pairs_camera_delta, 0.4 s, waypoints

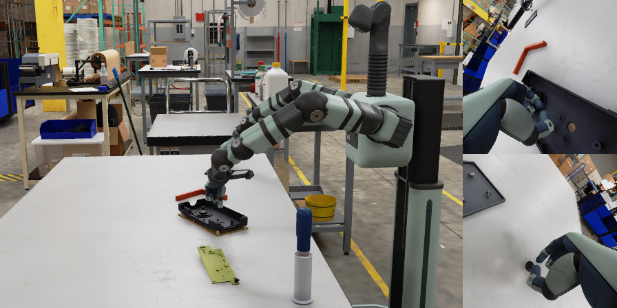R -19 35 2501, 1 98 22, -98 -4 20, 0, tips 14 30 90, 15 49 91, 6 37 62, -9 34 55. L -43 167 1724, 0 98 22, 32 21 -92, 1, tips 15 -30 90, 15 -50 91, 6 -36 62, -9 -34 55. Base. Camera 589, -1 -98 -22

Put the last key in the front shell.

R: position x=+0 y=+12 z=+1 rotation rx=+0.1 ry=-0.5 rz=+0.1 grip=-1 thumb thumb_x=+0 thumb_y=+0 thumb_z=+0 index index_x=+1 index_y=+0 index_z=-1 middle middle_x=+0 middle_y=+0 middle_z=-1 ring ring_x=+0 ring_y=+0 ring_z=+0 | L: position x=-1 y=+0 z=+0 rotation rx=+0.2 ry=+0.1 rz=+0.0 grip=-1 thumb thumb_x=+0 thumb_y=+1 thumb_z=+1 index index_x=+0 index_y=+1 index_z=+0 middle middle_x=+0 middle_y=+0 middle_z=+0 ring ring_x=+0 ring_y=+0 ring_z=+0 | base forward=+0 left=+0 turn_left=+0.0
